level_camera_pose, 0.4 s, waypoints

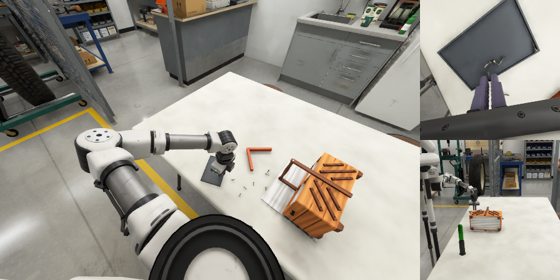R 55 648 360, 0 100 0, 63 0 78, 6. Base. Head 5 49. Camera 681, 0 76 65, 100 0 0
R514662340500600500563500578006 B500500500 E500500

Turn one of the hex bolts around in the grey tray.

R512661340500600500582500557004
